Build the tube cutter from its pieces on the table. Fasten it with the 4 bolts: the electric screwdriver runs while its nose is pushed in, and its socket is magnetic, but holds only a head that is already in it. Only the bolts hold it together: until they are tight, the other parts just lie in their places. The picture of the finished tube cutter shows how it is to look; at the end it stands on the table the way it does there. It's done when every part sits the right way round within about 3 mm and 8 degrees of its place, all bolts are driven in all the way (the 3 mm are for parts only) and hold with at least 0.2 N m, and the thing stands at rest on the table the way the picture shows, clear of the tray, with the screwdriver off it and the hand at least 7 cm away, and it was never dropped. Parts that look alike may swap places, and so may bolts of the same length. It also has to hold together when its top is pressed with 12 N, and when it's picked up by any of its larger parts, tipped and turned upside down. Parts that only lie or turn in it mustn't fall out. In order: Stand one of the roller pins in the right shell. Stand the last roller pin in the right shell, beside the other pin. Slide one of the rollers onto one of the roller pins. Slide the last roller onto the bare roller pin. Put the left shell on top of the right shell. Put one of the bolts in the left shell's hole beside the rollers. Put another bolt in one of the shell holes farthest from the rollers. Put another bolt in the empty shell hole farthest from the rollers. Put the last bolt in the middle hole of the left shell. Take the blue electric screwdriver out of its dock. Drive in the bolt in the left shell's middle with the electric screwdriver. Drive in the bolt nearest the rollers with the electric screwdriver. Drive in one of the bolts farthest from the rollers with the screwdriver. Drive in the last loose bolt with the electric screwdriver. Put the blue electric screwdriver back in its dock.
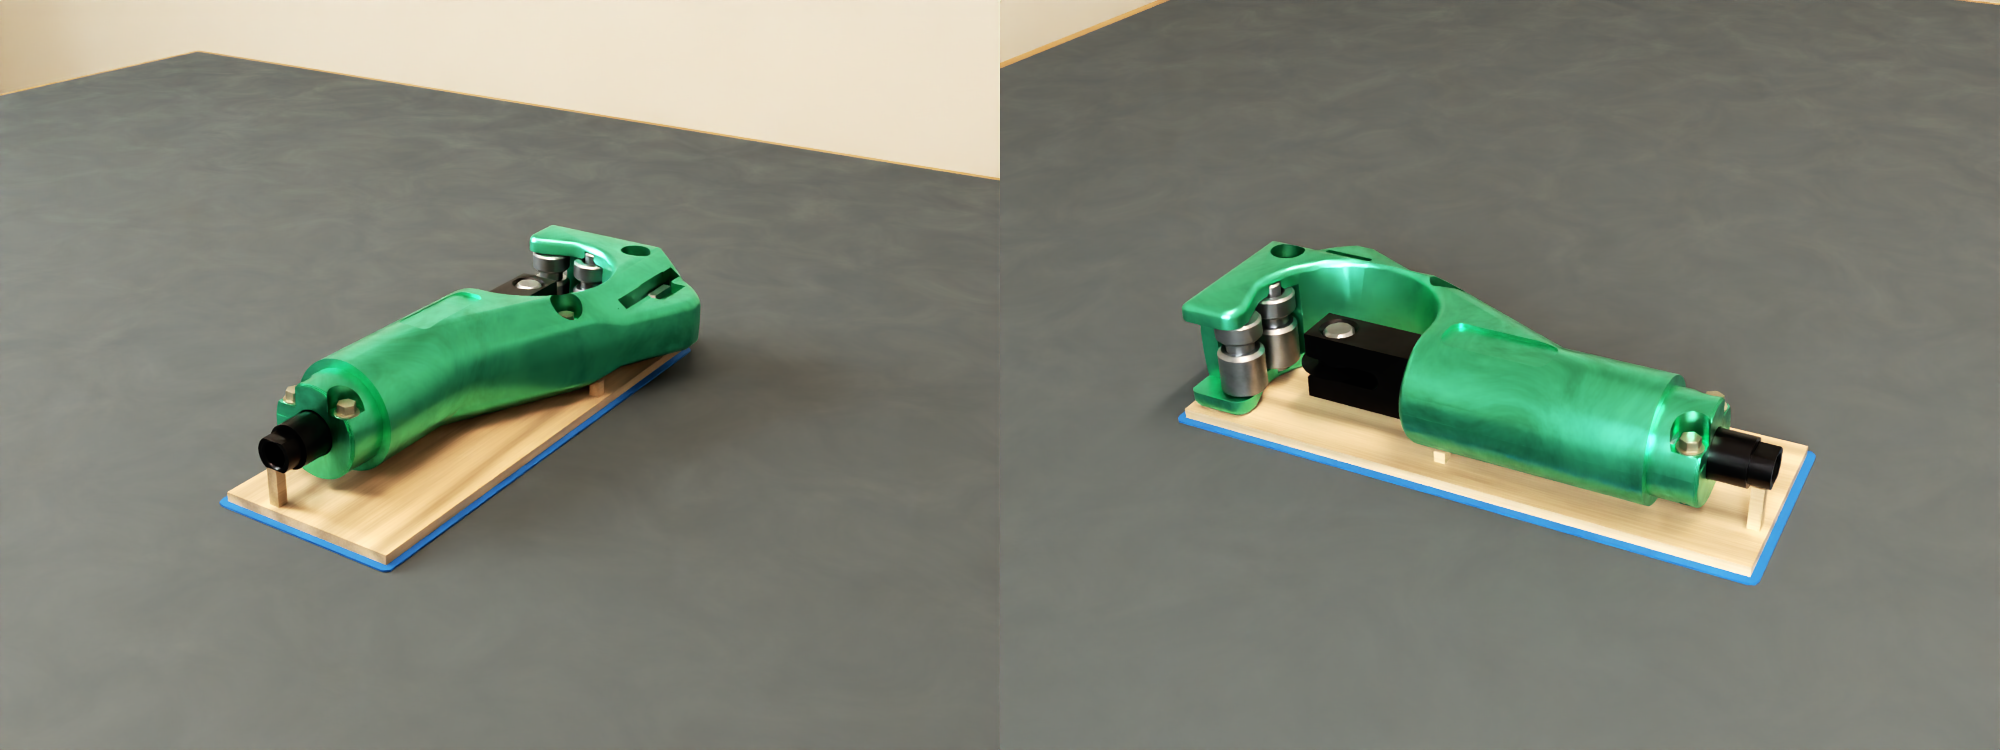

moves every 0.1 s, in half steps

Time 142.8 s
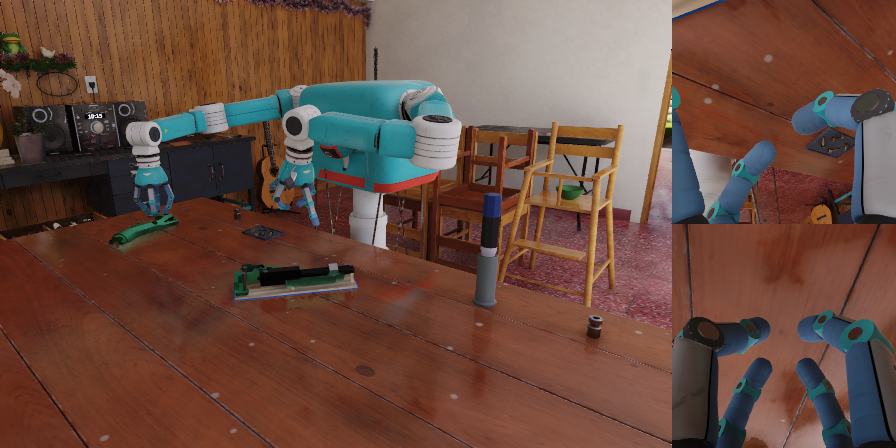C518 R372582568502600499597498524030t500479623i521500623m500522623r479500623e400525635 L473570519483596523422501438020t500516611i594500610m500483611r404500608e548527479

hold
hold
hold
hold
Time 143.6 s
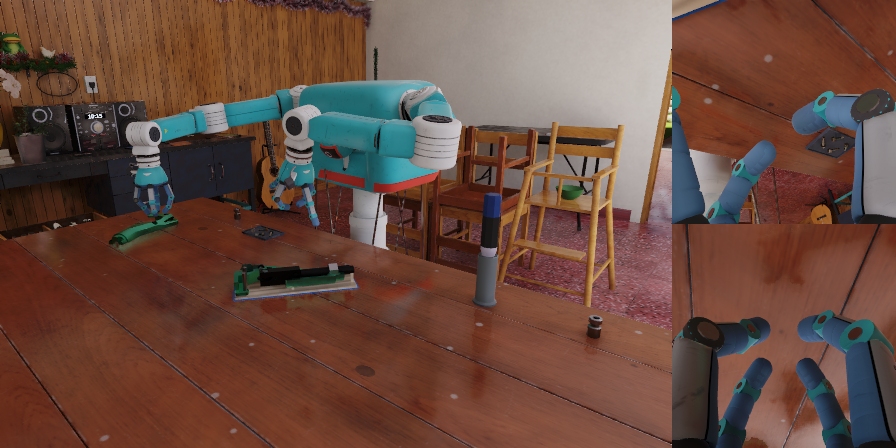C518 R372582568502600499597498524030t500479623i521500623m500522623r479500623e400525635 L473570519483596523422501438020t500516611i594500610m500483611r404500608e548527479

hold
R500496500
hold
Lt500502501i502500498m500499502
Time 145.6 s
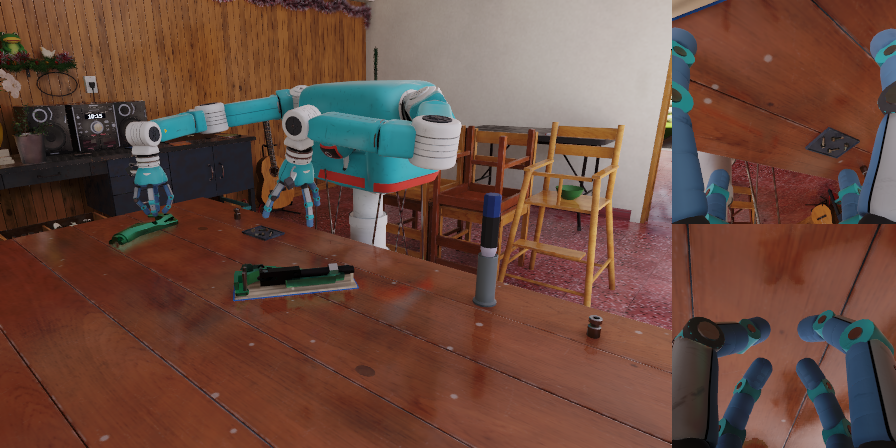C518 R371582568502600499597498524030t500479623i521500623m500522623r479500623e400525635 L473570519483596523422501438126t500573623i573500623m500427623r428500623e548527479

hold
hold
hold
hold
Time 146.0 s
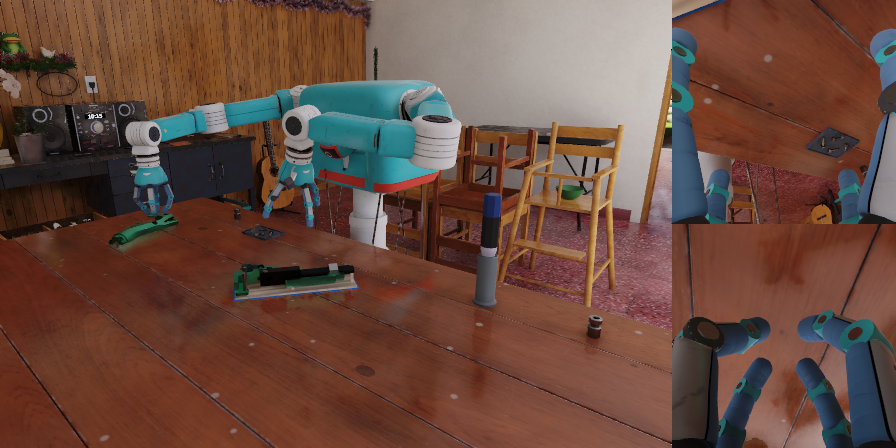C518 R371582568502600499597498524030t500479623i521500623m500522623r479500623e400525635 L473570519483596523422501438126t500573623i573500623m500427623r428500623e548527479

Lt500499500i498500500m500501500r501500500
L508498493
L520500482498500499500t500499500i499500500m500501500
L538502466t500496501i496500501m500504501r504500501
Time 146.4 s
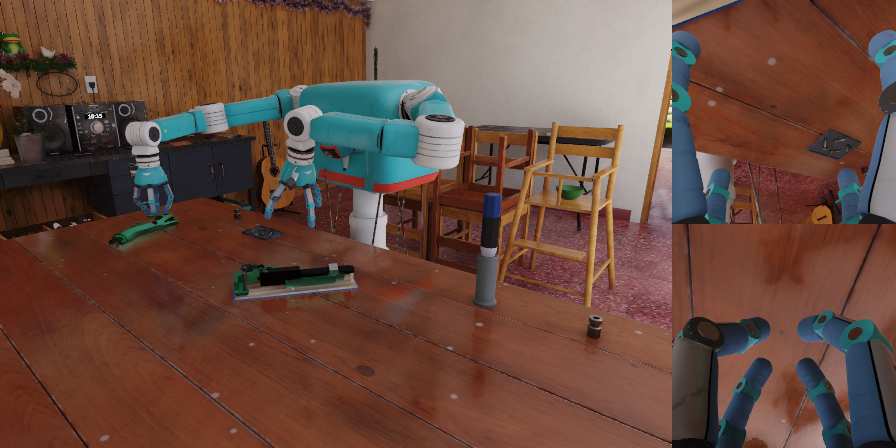C518 R371582568502600499597498524030t500479623i521500623m500522623r479500623e400525635 L475570517483596522422501438126t500571623i571500623m500428623r429500623e551526478

L554502449498498499500t500490503i487500504m500514504r513500504
L562502440497498497500t500482504i474500505m500527505r527500505
L567504439497498497500t500472503i458500501m500542501r542500501
L568504440497498497500t500478500r534500498
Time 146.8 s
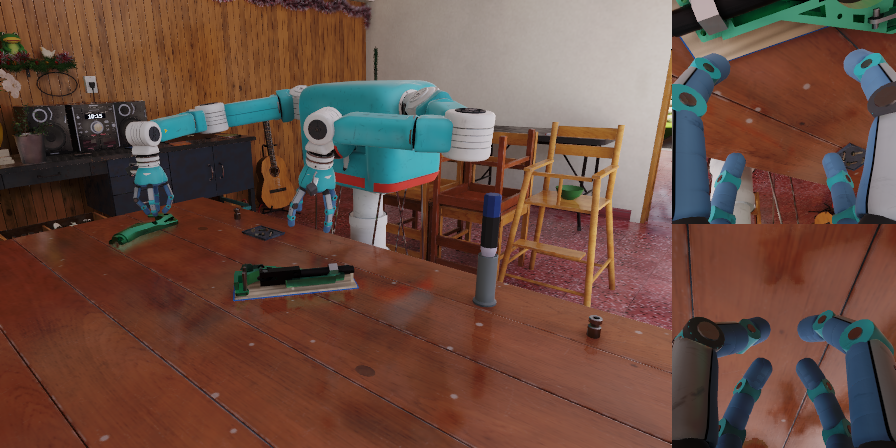C518 R371582568502600499597498524030t500479623i521500623m500522623r479500623e400525634 L488572505485597520423501437084t500552627i546500628m500454628r454500628e566523478

L569502438497498497500t500478497i468500492m500531492r532500492
L569502436497498497500t500509497i515500496m500485496r485500496
L566504435495498497500i525500499m500475499r475500499
L566504435496498495500t500511498i524500500m500476500r475500500
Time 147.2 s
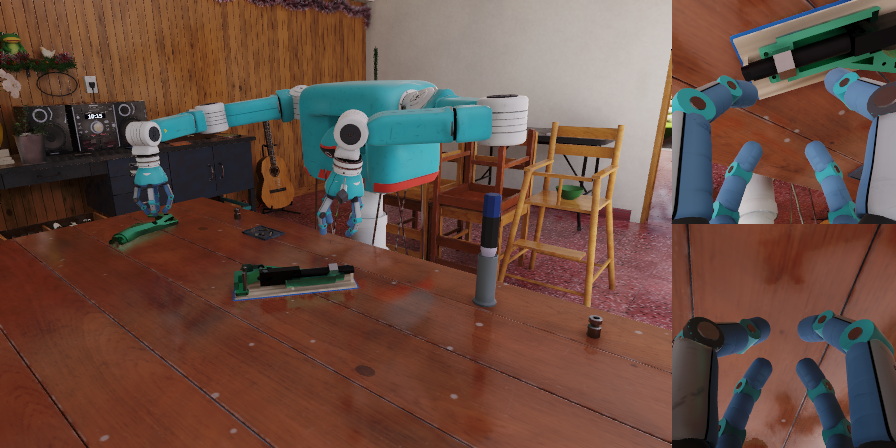C518 R371582568502600499597498524030t500479623i521500623m500522623r479500623e400525634 L503573490486598517424501435072t500547625i538500624m500462624r462500624e582516480

L569504436496498495500t500507499i513500499m500487499r487500499
L569504436495498497500t500503499i508500499m500492499r492500499
R502496501 L571504435495496497500t500504500i504500500m500496500r496500500
L572504433i504500500m500496500r496500500
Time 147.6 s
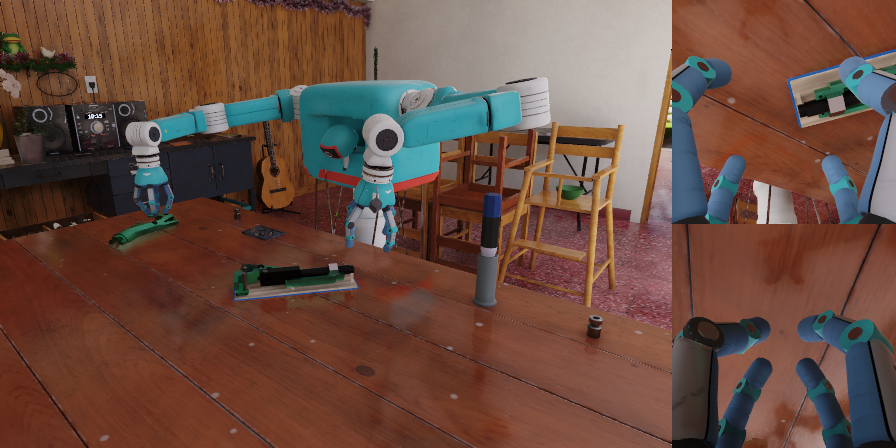C518 R372582568502600499597498524030t500479623i521500623m500522623r479500623e400525634 L518575476489598514425501434091t500553623i552500624m500448623r448500623e593509485

L575504434497498497500t500499500i500500499m500500499r499500500
L575504436497498497500m500501500r501500500
L573502437495498497500t500497500i500500499m500501500r501500500
L572500439494498495500t500496500i496500500m500505500r504500500
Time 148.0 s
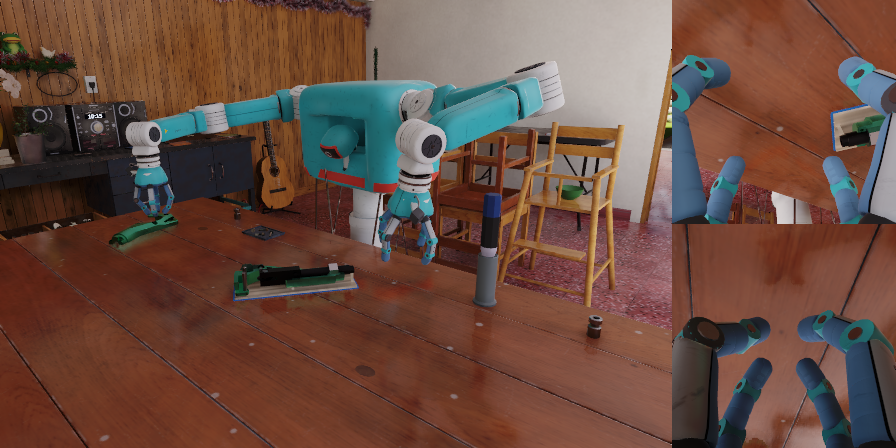C518 R372582568502600499597498524030t500479623i521500623m500522623r479500623e400525635 L534576461491599512426501433091t500552623i552500623m500448623r448500623e600503489

L574502441t500487499i482500499m500518499r518500499
L576504446497498497500t500479497i470500496m500529495r529500496
L579506450495496497500t500470492i459500487m500540486r541500487
L580504454495496497500t500505501i508500501m500492501r493500501
